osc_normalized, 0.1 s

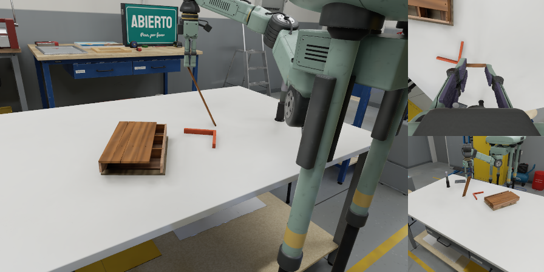R 807 1 278, -1 -1 -100, 93 -37 0, 37. Base. Camera -174 598 460, 75 -53 -40, -56 -83 5

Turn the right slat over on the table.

[0.043, 0.104, -0.073, -0.026, 0.002, 0.004, 0.41, 0.000, 0.000, 0.000]
